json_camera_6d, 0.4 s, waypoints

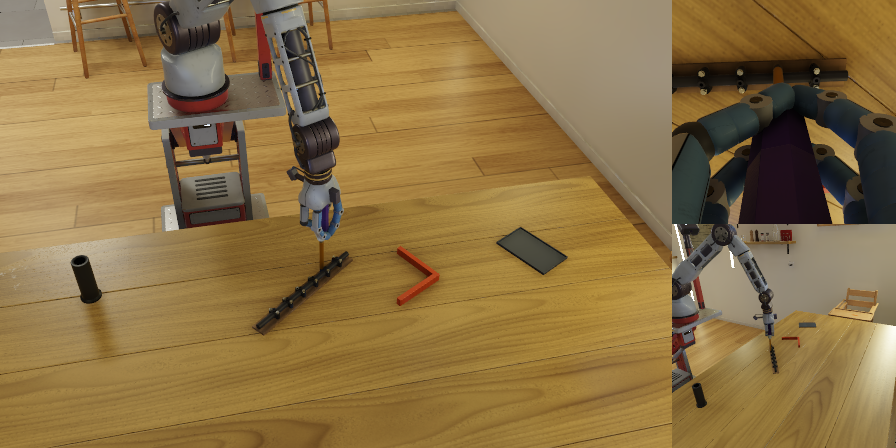R -31 13 1512, 4 75 66, 64 -53 56, 0, tips 21 0 142, 18 9 146, -18 4 143, -18 -5 145. Base. Camera 1125, 1 -76 -64
{"arm": {"position": [-0.031, 0.013, 1.512], "rotation": [-0.771, -0.394, 0.501, 0.636, -0.527, 0.564], "gripper": 0.000, "thumb": [0.021, 0.000, 0.142], "index": [0.018, 0.009, 0.146], "middle": [-0.018, 0.004, 0.143], "ring": [-0.018, -0.005, 0.145]}, "base": [0.000, 0.000, 0.000]}

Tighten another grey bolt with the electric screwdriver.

{"arm": {"position": [-0.019, 0.002, 1.525], "rotation": [-0.774, -0.400, 0.491, 0.629, -0.392, 0.671], "gripper": 0.000, "thumb": [0.017, 0.018, 0.130], "index": [0.018, -0.027, 0.122], "middle": [-0.018, -0.024, 0.124], "ring": [-0.018, 0.028, 0.122]}, "base": [0.000, 0.000, 0.000]}
